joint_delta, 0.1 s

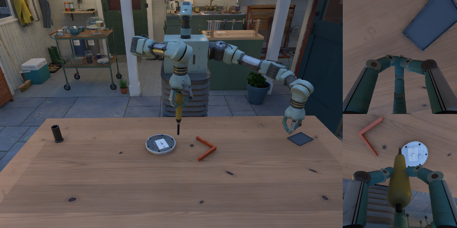R joints 111 8 -102 57 -107 119 -67, 585 -53 1039, -5 -3 -100, -26 -97 4, 23, tips 0 -20 146, 17 9 145, -16 9 146. L joints 70 58 -63 65 -142 115 65, 532 526 835, 0 0 -100, -15 99 0, 0, tips 0 5 143, 5 0 143, -5 -4 143. Torso joints 302. Base. Camera 1533 -85 1545, -86 0 -51, 0 100 -1

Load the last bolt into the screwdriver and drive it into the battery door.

R502488499491500504500485t503530481i467477472m528482480 L496500503487505493491532t500478484i471514473m529518472 B500453499
